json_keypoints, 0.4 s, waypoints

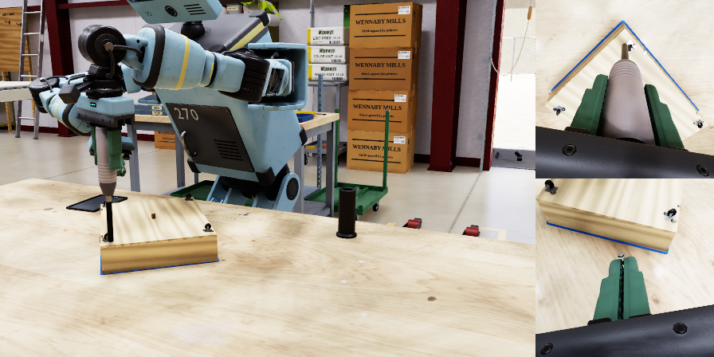R 399 -13 874, 32 77 -56, 94 -22 24, 2. L 661 306 979, -2 -7 -100, -1 -100 8, 33. Base. Camera 1254 1146 1168, -77 -60 -22, -61 79 -1
{"right": {"points": [360.3, -105.0, 941.0, 388.6, -10.7, 871.7, 409.0, -15.4, 876.9]}, "left": {"points": [663.7, 315.5, 1099.0, 660.8, 280.0, 981.4, 661.2, 333.0, 977.4]}, "base": [0.0, 0.0, 0.000]}

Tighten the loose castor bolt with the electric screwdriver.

{"right": {"points": [359.1, -105.1, 941.2, 388.2, -10.8, 872.1, 407.1, -15.2, 877.0]}, "left": {"points": [663.7, 313.9, 1106.0, 660.8, 295.6, 987.0, 660.9, 316.1, 985.6]}, "base": [0.0, -0.1, 0.000]}
